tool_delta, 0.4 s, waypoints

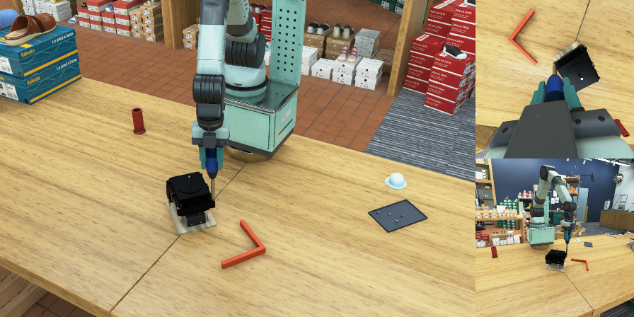R -72 749 1066, 0 100 0, -100 0 6, 33. Camera 973, 0 57 82, 100 0 0

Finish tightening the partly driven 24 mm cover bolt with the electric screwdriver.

R501498500498499501467
